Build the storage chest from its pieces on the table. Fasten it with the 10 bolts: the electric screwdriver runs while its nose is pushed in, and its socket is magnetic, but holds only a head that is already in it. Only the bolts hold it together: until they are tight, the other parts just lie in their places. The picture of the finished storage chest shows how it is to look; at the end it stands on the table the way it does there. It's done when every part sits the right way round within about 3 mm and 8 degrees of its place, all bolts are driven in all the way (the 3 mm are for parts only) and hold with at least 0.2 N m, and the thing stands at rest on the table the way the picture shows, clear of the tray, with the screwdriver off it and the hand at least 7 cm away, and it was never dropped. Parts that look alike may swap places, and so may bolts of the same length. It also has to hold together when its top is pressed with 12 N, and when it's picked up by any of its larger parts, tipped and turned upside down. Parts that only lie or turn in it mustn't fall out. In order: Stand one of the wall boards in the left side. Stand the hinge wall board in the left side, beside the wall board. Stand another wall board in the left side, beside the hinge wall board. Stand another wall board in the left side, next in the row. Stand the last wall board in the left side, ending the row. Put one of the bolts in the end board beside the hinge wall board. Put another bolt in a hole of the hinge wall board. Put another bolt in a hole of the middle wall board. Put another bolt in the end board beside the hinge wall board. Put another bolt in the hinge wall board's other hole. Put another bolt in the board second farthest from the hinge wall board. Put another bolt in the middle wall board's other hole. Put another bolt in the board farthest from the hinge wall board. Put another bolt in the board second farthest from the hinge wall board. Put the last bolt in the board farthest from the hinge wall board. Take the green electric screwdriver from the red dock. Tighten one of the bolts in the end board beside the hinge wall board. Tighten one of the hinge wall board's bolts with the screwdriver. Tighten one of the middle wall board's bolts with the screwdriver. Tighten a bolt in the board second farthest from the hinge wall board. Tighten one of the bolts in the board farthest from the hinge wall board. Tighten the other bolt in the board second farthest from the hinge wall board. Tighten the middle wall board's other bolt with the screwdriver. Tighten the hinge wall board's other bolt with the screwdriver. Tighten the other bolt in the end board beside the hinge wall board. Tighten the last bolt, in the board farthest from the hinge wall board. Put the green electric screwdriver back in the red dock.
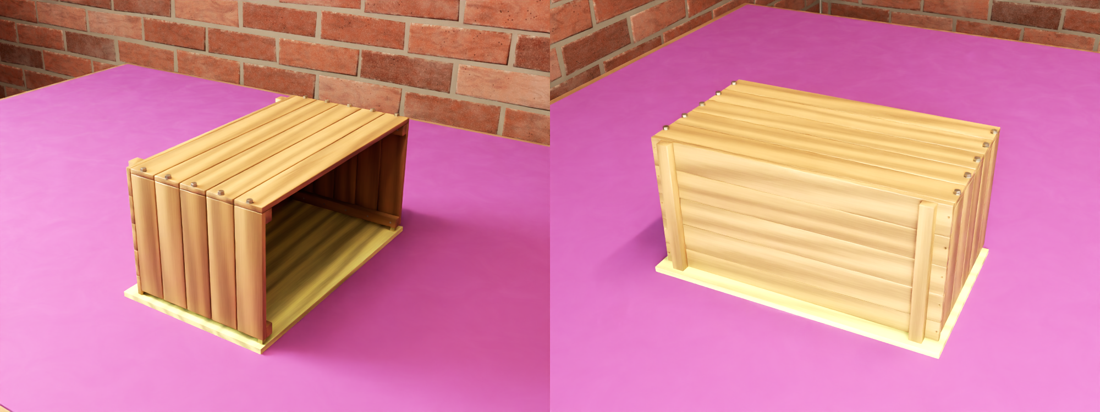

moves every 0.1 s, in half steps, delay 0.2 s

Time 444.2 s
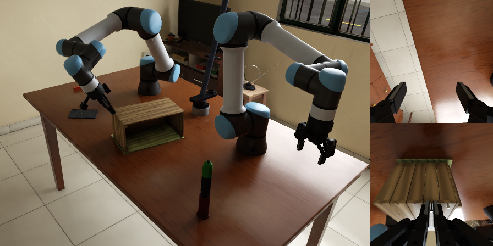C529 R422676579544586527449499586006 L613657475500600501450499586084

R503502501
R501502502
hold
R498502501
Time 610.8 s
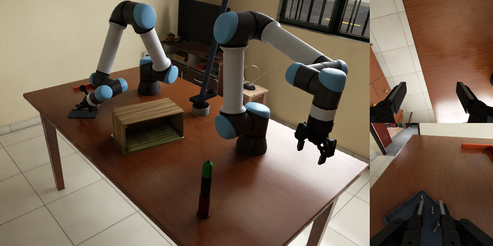C529 R361711653438557554566499576023 L613657475500600501450499586084

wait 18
R500500500500500500493
R503504501500498500500
R504508503500496500488
R503510501
R502510499500498500500
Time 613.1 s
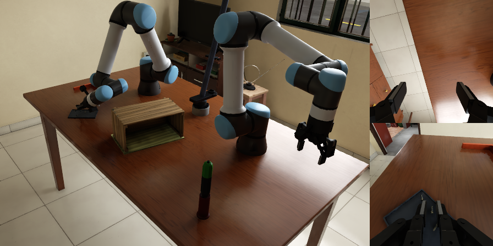C529 R362712653438557553564499576012 L613657475500600501450499586084

R502510499
R502510499
R500506500
R500506500
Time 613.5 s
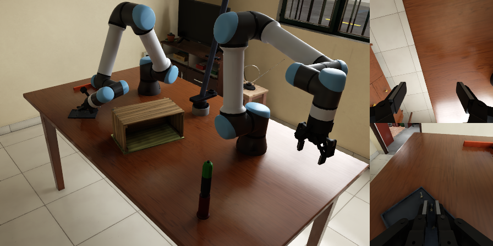C529 R362714653437557553564499577011 L613657475500600501450499586084

R501506502
R501506502
R500500500
hold
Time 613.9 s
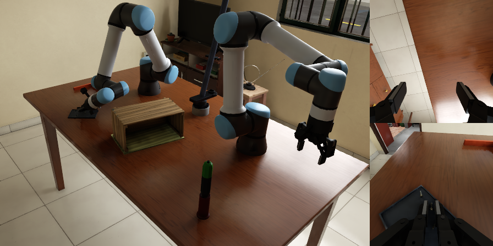C529 R362715653437557552564500577011 L613657475500600501450499586084

hold
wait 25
R498500501
hold
R497502504
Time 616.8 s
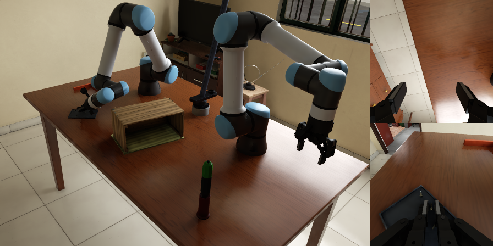C529 R362715653437557553564499577011 L613657475500600501450499586084

hold
hold
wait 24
R500502500500500500497
R500502500500500500506
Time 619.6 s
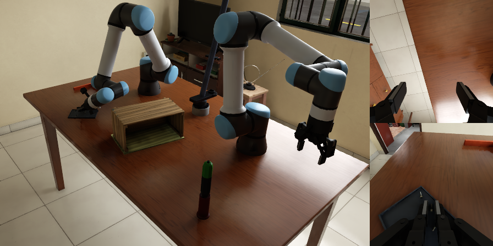C529 R361715653437557552564500577011 L613657475500600501450499586084

hold
R500502500500500500493
hold
hold
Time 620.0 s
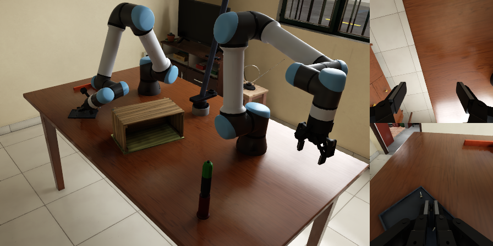C529 R361715653437557553564500577007 L613657475500600501450499586084

hold
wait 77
R500494500
R500484500
R502468499499500498500
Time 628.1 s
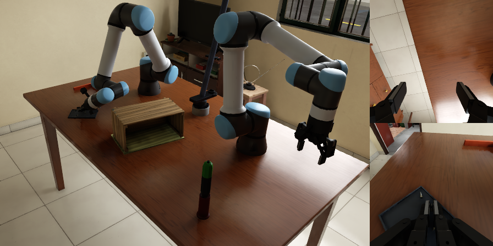C529 R361715653437557553564500577006 L613657475500600501450499586084

R503452496498498496500
R508438486498492488500
R518428474497486479500
R526420465498482471500
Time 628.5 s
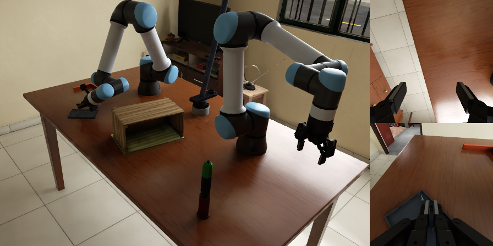C529 R362708653437558552563499578006 L613657475500600501450499586084

R533414459499480469500
R537412455497478465500
R542412452496478463500
R545422446496478463500
